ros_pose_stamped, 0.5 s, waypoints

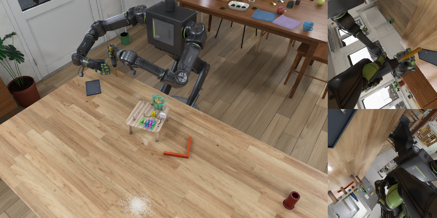R 467 -164 918, 25 97 0, -92 24 -32, 0, tips 17 40 106, 19 53 108, 6 43 69, -10 41 61, -22 40 56. L 476 -141 1055, 49 -82 -29, 87 50 7, 0, tips 65 -96 79, 21 -31 73, 5 -28 61, -11 -27 55, -27 -35 65. Base. Camera 1253 895 1890, -55 -43 -71, -60 80 -2
right_pose: {position: {x: 0.4666, y: -0.1641, z: 0.9179}, orientation: {x: -0.518, y: 0.483, z: 0.334, w: 0.622}}
right_gripper: {position: 0.0000}
right_thumb: {thumb_x: 0.0174, thumb_y: 0.0403, thumb_z: 0.1064}
right_index: {index_x: 0.0189, index_y: 0.0531, index_z: 0.1081}
right_middle: {middle_x: 0.0064, middle_y: 0.0431, middle_z: 0.0692}
right_ring: {ring_x: -0.0100, ring_y: 0.0411, ring_z: 0.0612}
right_little: {little_x: -0.0218, little_y: 0.0403, little_z: 0.0560}
left_pose: {position: {x: 0.4762, y: -0.1406, z: 1.0546}, orientation: {x: 0.421, y: 0.684, z: -0.273, w: 0.529}}
left_gripper: {position: 0.0000}
left_thumb: {thumb_x: 0.0650, thumb_y: -0.0957, thumb_z: 0.0790}
left_index: {index_x: 0.0209, index_y: -0.0307, index_z: 0.0732}
left_middle: {middle_x: 0.0053, middle_y: -0.0282, middle_z: 0.0612}
left_ring: {ring_x: -0.0115, ring_y: -0.0275, ring_z: 0.0555}
left_little: {little_x: -0.0272, little_y: -0.0348, little_z: 0.0646}
base: {forward: 0.0000, left: 0.0000, turn_left: 0.000}

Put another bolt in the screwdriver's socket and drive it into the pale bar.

right_pose: {position: {x: 0.4624, y: -0.1352, z: 0.9318}, orientation: {x: -0.416, y: 0.538, z: 0.440, w: 0.587}}
right_gripper: {position: 0.0003}
right_thumb: {thumb_x: 0.0175, thumb_y: 0.0415, thumb_z: 0.1053}
right_index: {index_x: 0.0191, index_y: 0.0514, index_z: 0.1072}
right_middle: {middle_x: 0.0063, middle_y: 0.0433, middle_z: 0.0692}
right_little: {little_x: -0.0215, little_y: 0.0402, little_z: 0.0561}
left_pose: {position: {x: 0.4760, y: -0.1405, z: 1.0550}, orientation: {x: 0.422, y: 0.685, z: -0.272, w: 0.528}}
left_thumb: {thumb_x: 0.0635, thumb_y: -0.0960, thumb_z: 0.0795}
left_index: {index_x: 0.0213, index_y: -0.0314, index_z: 0.0698}
left_middle: {middle_x: 0.0052, middle_y: -0.0296, middle_z: 0.0596}
left_ring: {ring_x: -0.0118, ring_y: -0.0285, ring_z: 0.0522}
left_little: {little_x: -0.0273, little_y: -0.0355, little_z: 0.0630}
base: {forward: -0.0001, left: 0.0000, turn_left: 0.000}
